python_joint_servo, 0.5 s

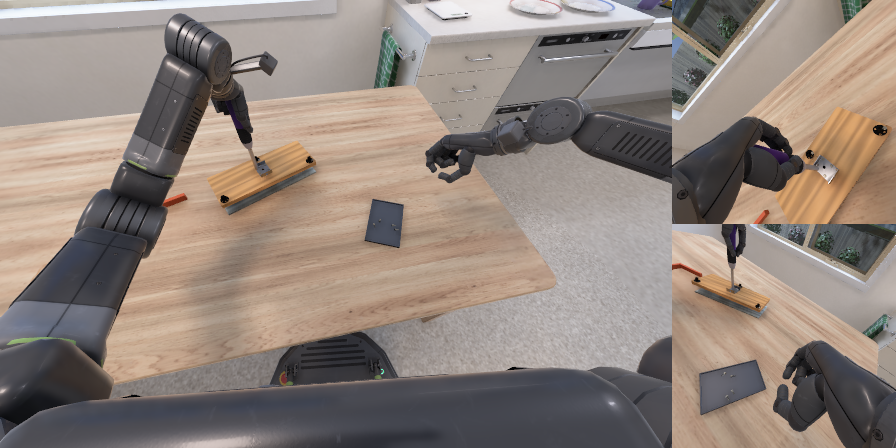R joints 112 70 -116 104 112 -41 -1, 481 -271 155, -13 28 -95, 87 49 2, 2, tips 17 35 106, 18 59 107, 6 43 74, -10 40 66, -22 39 60. L joints 70 20 -37 81 26 -100 36, 633 196 199, -5 6 -100, -98 -18 4, 9, tips 30 -39 120, 23 -61 125, 6 -63 125, -11 -43 56, -22 -42 50. Torso joints 241. Base. Head -3 53. Camera 107 -7 555, 53 -3 -85, -6 -100 0
right.servo_j([1.962, 1.230, -2.021, 1.813, 1.963, -0.718, -0.026])
right.gripper.move(0.002)
right.move_thumb(0.017, 0.035, 0.106)
right.move_index(0.018, 0.059, 0.107)
right.move_middle(0.006, 0.043, 0.074)
right.move_ring(-0.010, 0.040, 0.066)
right.move_little(-0.022, 0.039, 0.060)
left.servo_j([1.214, 0.358, -0.646, 1.415, 0.448, -1.740, 0.622])
left.gripper.move(0.009)
left.move_thumb(0.030, -0.039, 0.120)
left.move_index(0.023, -0.061, 0.125)
left.move_middle(0.006, -0.063, 0.125)
left.move_ring(-0.011, -0.043, 0.056)
left.move_little(-0.022, -0.042, 0.050)
torso.move(0.241)
base.move(0.000, 0.000, 0.000)
head.move(-0.059, 0.922)

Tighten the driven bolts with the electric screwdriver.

right.servo_j([1.963, 1.230, -2.021, 1.813, 1.961, -0.718, -0.023])
right.gripper.move(0.001)
right.move_thumb(0.018, 0.035, 0.106)
right.move_little(-0.021, 0.039, 0.060)
left.servo_j([1.201, 0.338, -0.618, 1.402, 0.424, -1.766, 0.595])
left.gripper.move(0.000)
left.move_thumb(0.020, -0.056, 0.115)
left.move_index(0.022, -0.049, 0.121)
left.move_middle(0.006, -0.050, 0.119)
left.move_ring(-0.010, -0.043, 0.056)
left.move_little(-0.021, -0.041, 0.051)
